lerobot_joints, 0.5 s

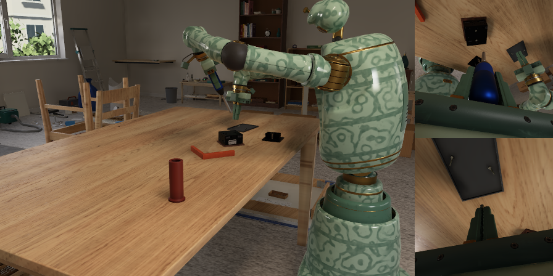R joints 96 34 -87 89 -124 95 129, 585 -144 70, 7 15 -99, -97 23 -3, 2. L joints 117 36 -88 77 -89 111 39, 558 140 263, -21 -47 -86, 53 -79 31, 34. Torso joints 207. Base. Camera -71 1533 427, 42 -87 -25, -90 -43 0
{"right_j1.pos": 96.0, "right_j2.pos": 34.4, "right_j3.pos": -86.5, "right_j4.pos": 89.5, "right_j5.pos": -123.9, "right_j6.pos": 94.8, "right_j7.pos": 129.2, "right_grip.pos": 2, "left_j1.pos": 116.7, "left_j2.pos": 36.5, "left_j3.pos": -88.1, "left_j4.pos": 77.0, "left_j5.pos": -88.5, "left_j6.pos": 110.7, "left_j7.pos": 38.7, "left_grip.pos": 31, "t1.pos": 207.4, "forward.pos": 0.0, "left.pos": 0.0, "turn_left.pos": 0.0}

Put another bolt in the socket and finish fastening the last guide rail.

{"right_j1.pos": 95.1, "right_j2.pos": 38.5, "right_j3.pos": -85.5, "right_j4.pos": 102.1, "right_j5.pos": -119.9, "right_j6.pos": 80.7, "right_j7.pos": 92.0, "right_grip.pos": 3, "left_j1.pos": 116.5, "left_j2.pos": 36.5, "left_j3.pos": -88.2, "left_j4.pos": 77.0, "left_j5.pos": -88.5, "left_j6.pos": 110.7, "left_j7.pos": 38.6, "left_grip.pos": 0, "t1.pos": 208.9, "forward.pos": 0.0, "left.pos": 0.0, "turn_left.pos": 0.0}
